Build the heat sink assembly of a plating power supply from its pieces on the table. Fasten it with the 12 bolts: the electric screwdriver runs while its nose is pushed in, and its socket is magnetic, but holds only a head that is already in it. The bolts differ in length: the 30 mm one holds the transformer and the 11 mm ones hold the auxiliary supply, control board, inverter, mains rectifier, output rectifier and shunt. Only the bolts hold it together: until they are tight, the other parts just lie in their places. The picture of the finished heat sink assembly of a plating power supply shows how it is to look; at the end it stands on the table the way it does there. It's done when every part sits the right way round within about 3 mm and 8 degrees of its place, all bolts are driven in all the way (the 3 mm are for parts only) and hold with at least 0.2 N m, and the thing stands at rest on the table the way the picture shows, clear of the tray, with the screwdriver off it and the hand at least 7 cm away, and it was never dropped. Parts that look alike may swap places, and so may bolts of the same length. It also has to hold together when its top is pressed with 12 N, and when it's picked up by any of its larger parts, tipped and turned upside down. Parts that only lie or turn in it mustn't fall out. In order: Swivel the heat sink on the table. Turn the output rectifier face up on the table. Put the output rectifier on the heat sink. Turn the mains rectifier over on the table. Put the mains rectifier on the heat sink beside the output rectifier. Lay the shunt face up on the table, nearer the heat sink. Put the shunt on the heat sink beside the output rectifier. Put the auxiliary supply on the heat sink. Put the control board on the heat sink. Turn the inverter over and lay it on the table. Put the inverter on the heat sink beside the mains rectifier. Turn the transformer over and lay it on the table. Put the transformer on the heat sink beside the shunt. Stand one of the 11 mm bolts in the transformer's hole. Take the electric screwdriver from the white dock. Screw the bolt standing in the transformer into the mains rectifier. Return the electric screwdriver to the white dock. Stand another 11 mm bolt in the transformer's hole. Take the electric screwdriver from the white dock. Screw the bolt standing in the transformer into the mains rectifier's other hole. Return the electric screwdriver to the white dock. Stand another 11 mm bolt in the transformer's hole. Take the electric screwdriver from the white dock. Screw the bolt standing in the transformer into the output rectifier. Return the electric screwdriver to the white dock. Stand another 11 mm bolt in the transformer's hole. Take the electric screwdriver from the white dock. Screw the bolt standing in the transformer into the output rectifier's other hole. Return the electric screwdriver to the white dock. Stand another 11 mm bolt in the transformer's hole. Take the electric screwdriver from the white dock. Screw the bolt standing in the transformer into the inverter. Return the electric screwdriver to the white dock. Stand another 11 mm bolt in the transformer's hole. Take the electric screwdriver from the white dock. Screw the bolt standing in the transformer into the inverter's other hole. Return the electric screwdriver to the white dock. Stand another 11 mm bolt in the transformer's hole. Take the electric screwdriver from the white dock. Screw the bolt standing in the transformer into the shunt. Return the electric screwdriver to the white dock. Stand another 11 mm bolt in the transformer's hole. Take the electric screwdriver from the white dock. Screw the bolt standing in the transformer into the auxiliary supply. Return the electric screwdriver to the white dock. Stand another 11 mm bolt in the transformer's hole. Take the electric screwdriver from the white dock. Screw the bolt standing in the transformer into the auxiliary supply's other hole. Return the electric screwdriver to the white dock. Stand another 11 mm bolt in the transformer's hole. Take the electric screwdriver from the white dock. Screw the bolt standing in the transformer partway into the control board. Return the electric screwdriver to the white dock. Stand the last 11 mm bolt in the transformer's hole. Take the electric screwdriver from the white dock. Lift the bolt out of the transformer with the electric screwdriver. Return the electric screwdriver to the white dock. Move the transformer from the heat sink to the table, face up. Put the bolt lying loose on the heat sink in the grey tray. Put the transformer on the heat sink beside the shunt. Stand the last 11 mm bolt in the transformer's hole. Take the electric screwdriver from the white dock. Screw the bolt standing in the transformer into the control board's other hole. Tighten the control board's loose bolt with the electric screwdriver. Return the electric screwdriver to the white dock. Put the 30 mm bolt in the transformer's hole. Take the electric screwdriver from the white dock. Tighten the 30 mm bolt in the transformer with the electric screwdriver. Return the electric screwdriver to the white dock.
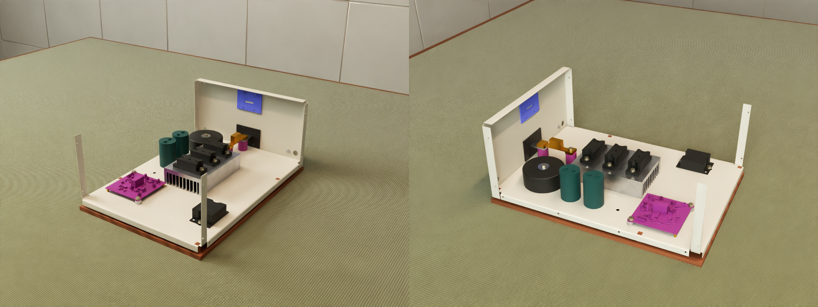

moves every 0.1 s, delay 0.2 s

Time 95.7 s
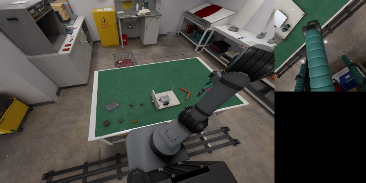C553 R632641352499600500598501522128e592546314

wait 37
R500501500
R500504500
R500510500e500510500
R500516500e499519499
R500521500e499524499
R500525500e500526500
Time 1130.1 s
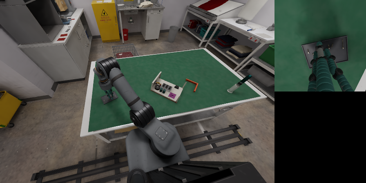C553 R440683374507599489455493411016e466575347

R499504500
R499504500
R500505500
R500505500
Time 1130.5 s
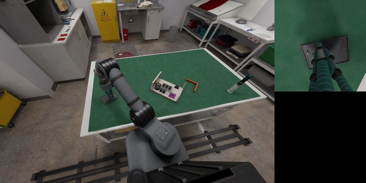C553 R439685374506599489454493411015e466576347

R500504500
R500502500
R500502500
R500502500
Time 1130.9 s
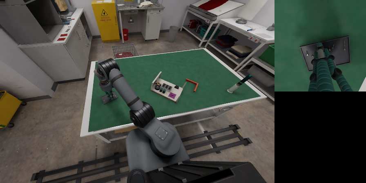C553 R439687374507599489454493411015e465578348

R500502500
R500502500
R500502500
R500500500
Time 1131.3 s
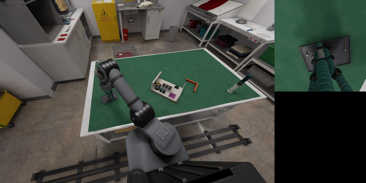C553 R439688374506599489454493411015e465578348

hold
hold
hold
hold
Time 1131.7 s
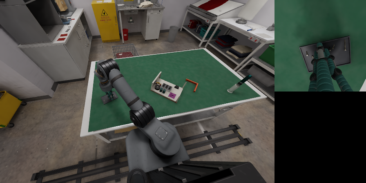C553 R439688374506599489454493411015e465578348

hold
hold
hold
R500500500500500500491
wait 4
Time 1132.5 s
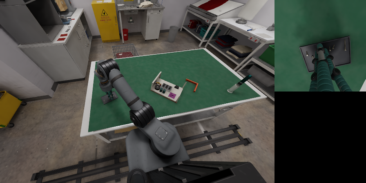C553 R439688374506599489454493411008e465578348

hold
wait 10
R500500500500501500508
hold
hold
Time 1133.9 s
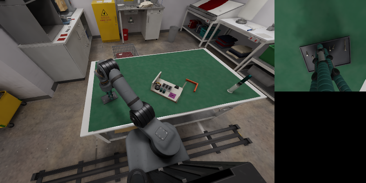C553 R439688374506599489454493411006e465578348

hold
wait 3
R500499500
R500498500
R500496500
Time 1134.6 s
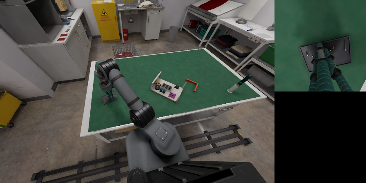C553 R439688374506599489453493412014e465578348

R500495500500500500520
R500495500
R501495500
R500494500
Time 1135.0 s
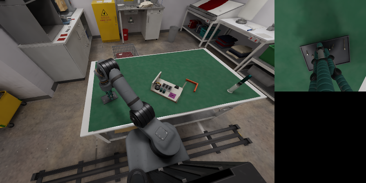C553 R439687374506599489454493412014e466577347

R500494500
R500495500
R500497500
hold
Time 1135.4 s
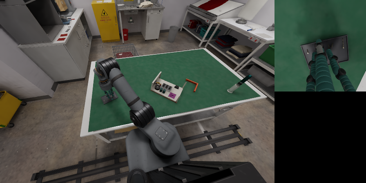C553 R439684374506599489454493412034e466576347

hold
hold
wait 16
R500500500500500500482
R500501500500501500500
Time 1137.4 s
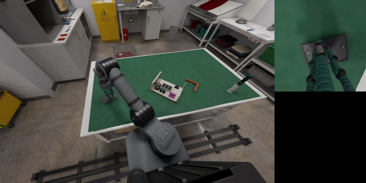C553 R439683374506599489454493412034e466575347

R499502500500503500500
R499504500500505500500
R499505501500506500500
R499505501500507500500
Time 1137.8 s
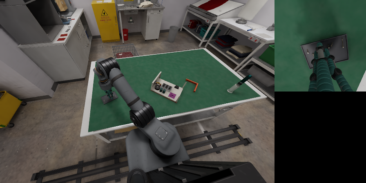C553 R439684374506599489451493413016e466576347

R499504501500506500500
R499504500500504500500
R500504500
R500504501
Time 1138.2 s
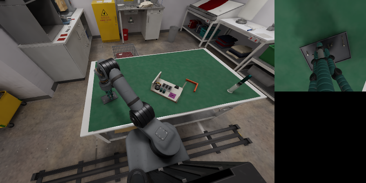C553 R439686375505599488443493418016e466577348

R500503501
R500502500
R500502500
R500502500
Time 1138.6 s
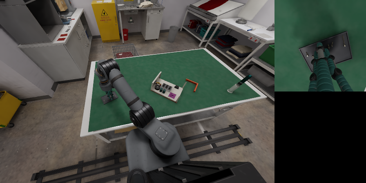C553 R439687375505599488442493419016e465578348

R500502500
R500502500
R500500500
hold
hold
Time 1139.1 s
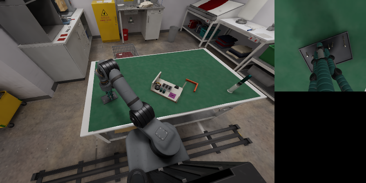C553 R438688375505599488442493418016e465579348

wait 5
R500500500500501500491
hold
hold
hold
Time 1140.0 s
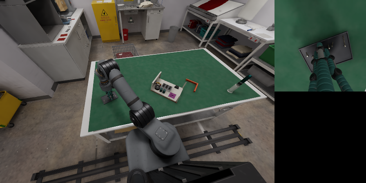C553 R439688375505599488442493419015e465579348

hold
R500500500500500500497
R500500500500500500505
hold
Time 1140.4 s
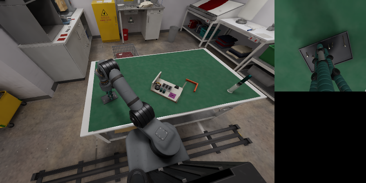C553 R439688375505599488442493419008e465579348

hold
hold
hold
hold
hold
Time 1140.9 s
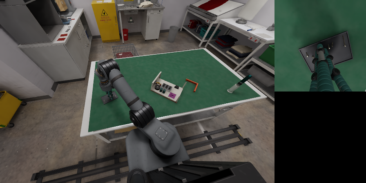C553 R439688375505599488442493419007e465579348

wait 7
R500500500500500500514
R500500500500500500506
hold
hold
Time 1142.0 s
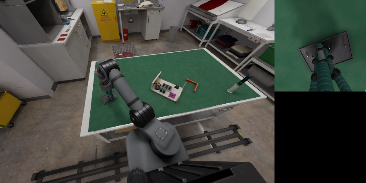C553 R439688375505599488442493419010e465579348

hold
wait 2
R500499500
R500498500
R500496500
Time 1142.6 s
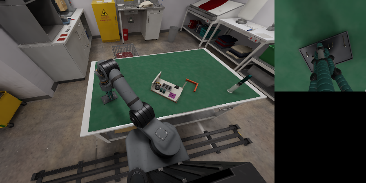C553 R439688375505599488442493419014e465579348

R500495500500500500520
R501495500
R501495500
R500495500
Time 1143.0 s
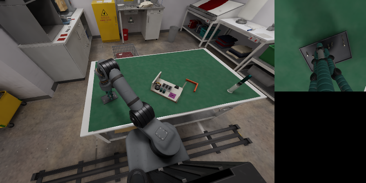C553 R439687375505599488442493419016e466578348

R500495500
R500495500
R500496500
hold
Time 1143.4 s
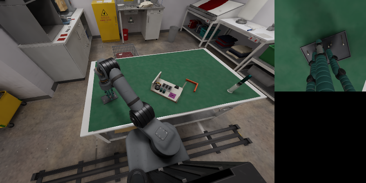C553 R439684375505599488442493419034e466576347

hold
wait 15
R500500500500500500480
R499500500501500500500
R499501500502501501500
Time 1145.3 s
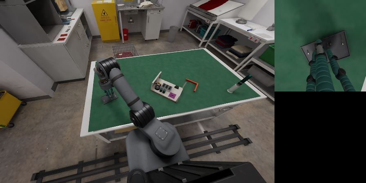C553 R439683375505599488442493419034e466576347

R500503500503502501500
R500505501505503501500
R499506501506503502500
R499505500505503502500
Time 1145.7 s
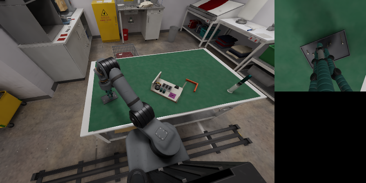C553 R439684375504600491441495420014e466575346

R500504500504503502500
R500505500
R500504500502500501500
R500503500501500500500
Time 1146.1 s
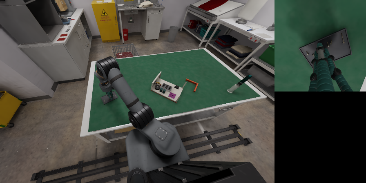C553 R438686375501600498437499422014e466572344

R500502500
R500503500
R500503500
R500502500
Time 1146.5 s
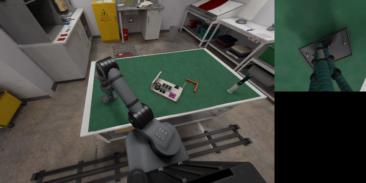C553 R438688375500600500437500423014e466573344

R500502500
R500503500
R500500500
hold
